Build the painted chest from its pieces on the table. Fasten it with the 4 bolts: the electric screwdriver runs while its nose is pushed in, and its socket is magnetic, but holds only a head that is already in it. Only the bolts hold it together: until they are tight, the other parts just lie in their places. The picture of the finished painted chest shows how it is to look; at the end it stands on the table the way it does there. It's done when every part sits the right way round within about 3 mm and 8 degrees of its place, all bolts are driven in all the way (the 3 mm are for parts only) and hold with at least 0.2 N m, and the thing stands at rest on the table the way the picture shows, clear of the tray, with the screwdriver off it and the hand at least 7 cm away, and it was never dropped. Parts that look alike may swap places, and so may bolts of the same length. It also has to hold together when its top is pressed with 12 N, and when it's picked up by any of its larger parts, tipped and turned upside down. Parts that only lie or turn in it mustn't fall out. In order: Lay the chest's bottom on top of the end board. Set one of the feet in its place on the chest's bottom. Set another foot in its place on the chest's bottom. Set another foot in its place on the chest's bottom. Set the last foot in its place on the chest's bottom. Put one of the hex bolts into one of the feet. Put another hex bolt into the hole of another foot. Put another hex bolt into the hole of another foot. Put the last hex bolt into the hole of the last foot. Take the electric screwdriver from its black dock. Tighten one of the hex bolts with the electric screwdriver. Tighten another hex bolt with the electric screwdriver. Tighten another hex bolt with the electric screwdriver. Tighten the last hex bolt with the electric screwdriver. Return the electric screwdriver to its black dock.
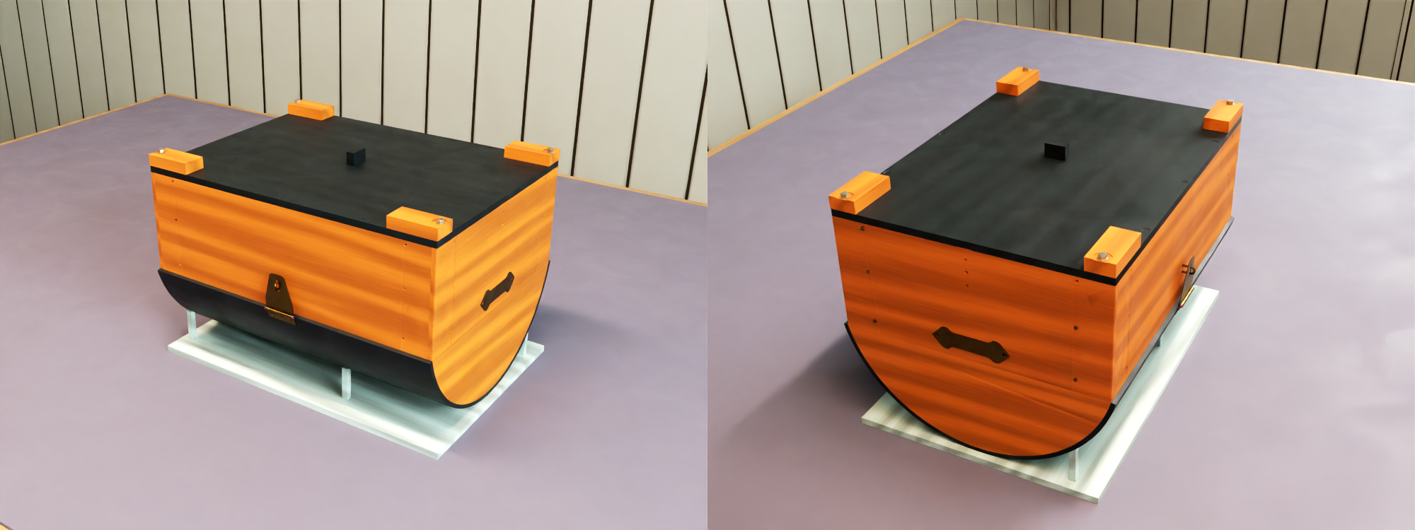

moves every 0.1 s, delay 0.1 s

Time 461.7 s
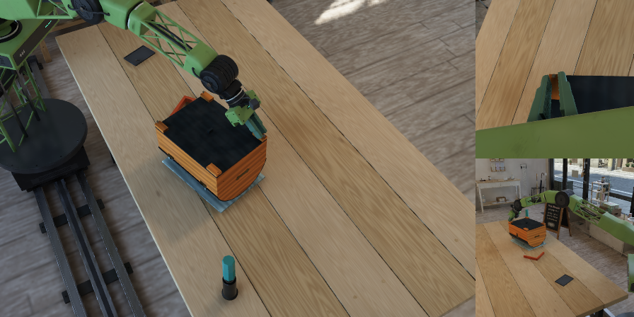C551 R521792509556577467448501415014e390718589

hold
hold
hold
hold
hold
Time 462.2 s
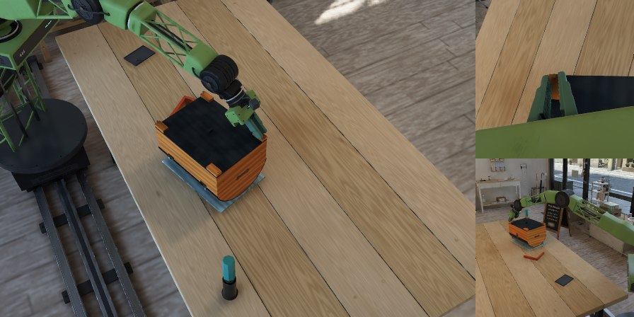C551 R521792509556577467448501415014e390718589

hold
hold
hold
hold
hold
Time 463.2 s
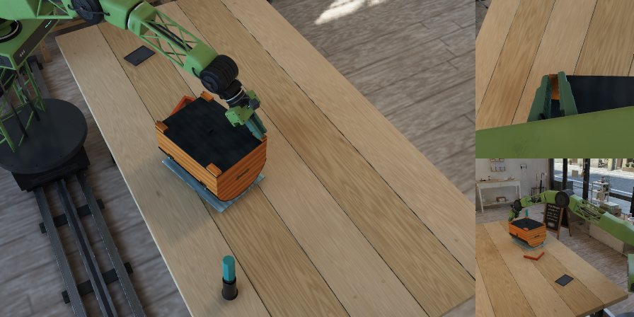C551 R521792509556577467448501415014e390718589

hold
hold
hold
hold
hold
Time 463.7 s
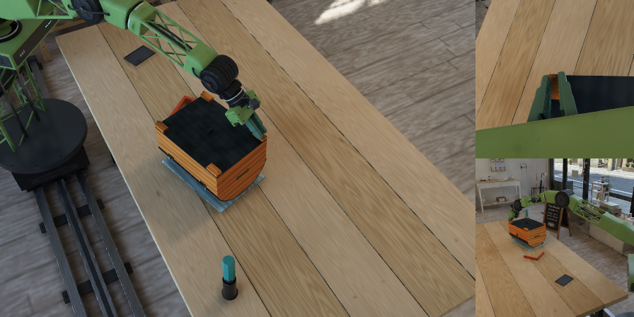C551 R521792509556577467448501415014e390718589

hold
hold
hold
hold
hold
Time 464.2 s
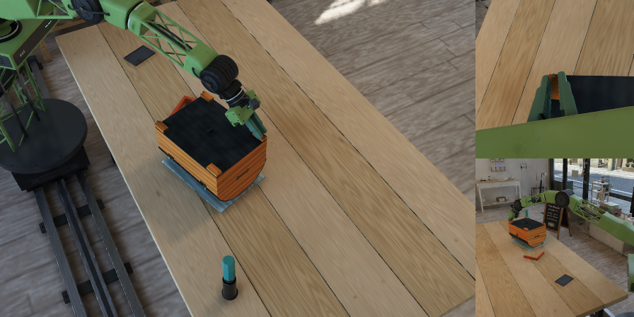C551 R521792509556577467448501415014e390718589

hold
hold
hold
hold
hold
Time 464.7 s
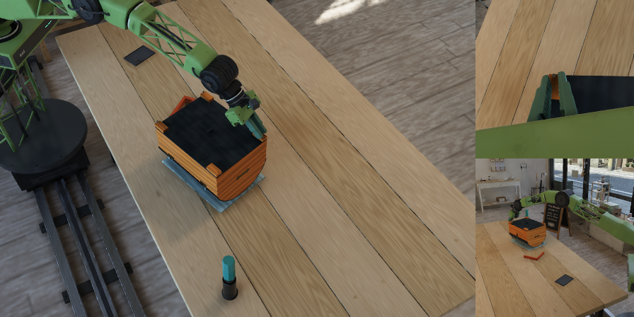C551 R521792509556577467448501415014e390718589

hold
hold
hold
hold
hold
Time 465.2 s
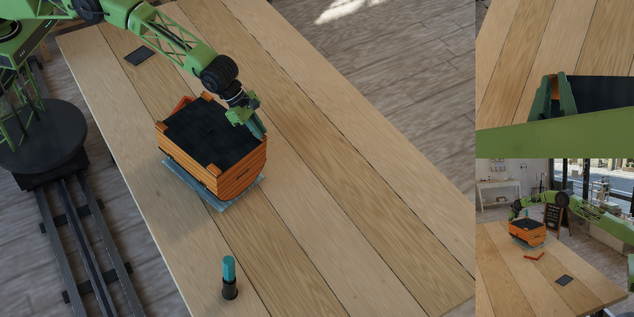C551 R521792509556577467448501415014e390718589

hold
hold
hold
hold
hold
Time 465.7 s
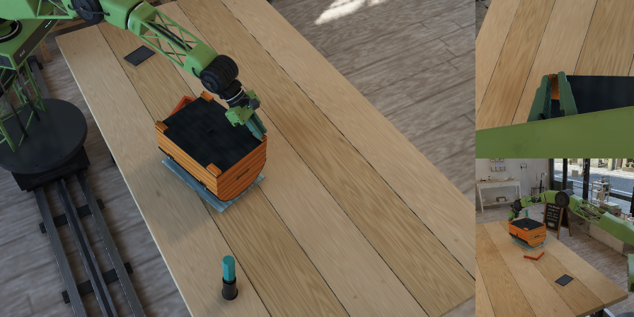C551 R521792509556577467448501415014e390718589

hold
hold
hold
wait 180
R500498500
R500494500
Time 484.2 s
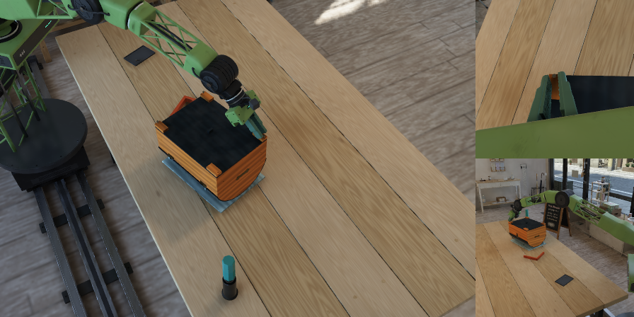C551 R521792509556577467448501415014e390718589

R499487502501501500500
R495481506503504499500
R489479512506507499500
R482482521510510499500
R479489527513512499500
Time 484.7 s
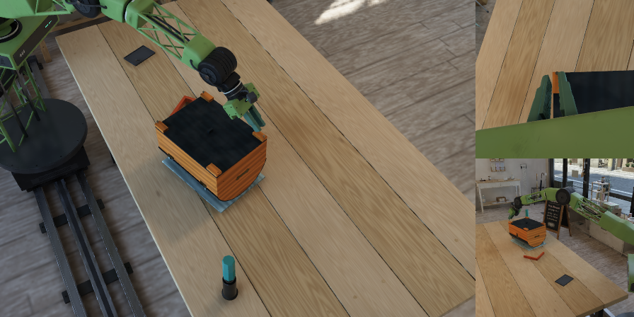C551 R519785512555577468444506418014e388711591

R477492530513512499500
R478495528512512499500
R479498526512511499500
R482502522510509500500
R486502518508507500500
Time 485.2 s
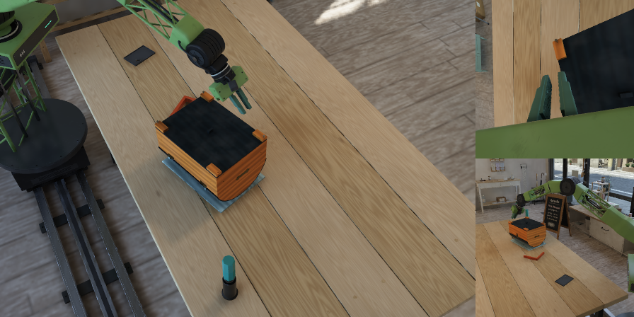C551 R507781526551582474428524435014e381692599

R490501515505505500500
R493501511503503500500
R496502507
hold
hold
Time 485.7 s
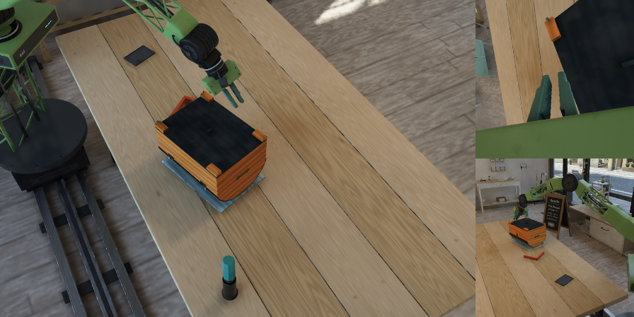C551 R502782533549584477423530443014e378686602

hold
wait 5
B498501500
B494506498
B487514496
B479522493
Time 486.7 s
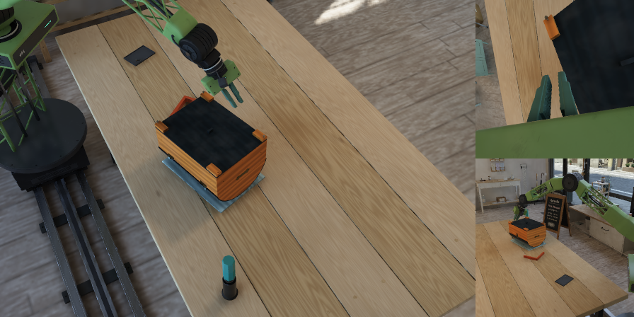C551 R501782534549584477423530444014e377686603

B471528491
B465534490
B460540488
B456543487
B452545486
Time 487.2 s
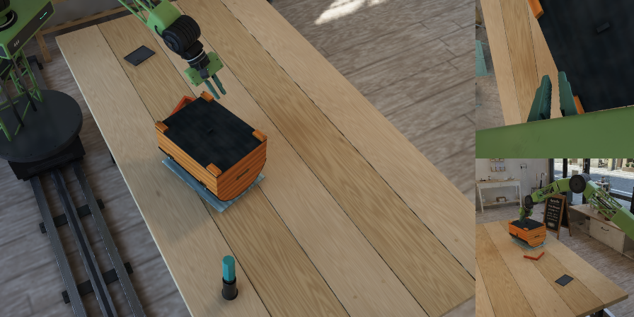C551 R486782545548584476421529446014e364686618

B450546485
B450546485
B450545486
B452542486
B455538487
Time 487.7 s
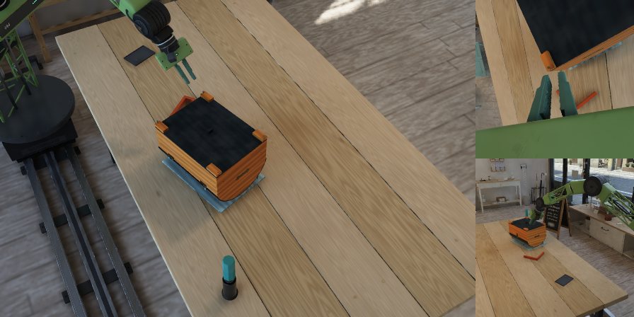C551 R460782563547584473418529450014e342686642

B459533489
B465529491
B472523492
B479516494
B488510496
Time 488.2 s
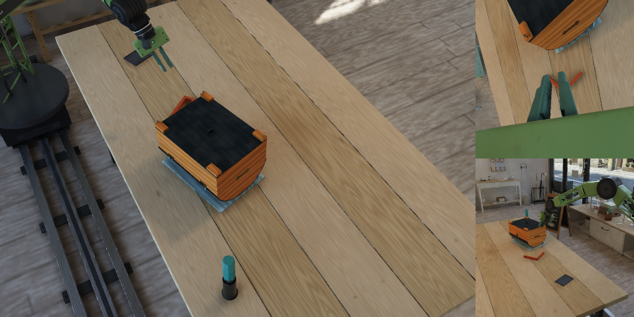C551 R440782577546584471417529454014e326686660

hold
hold
hold
hold
hold
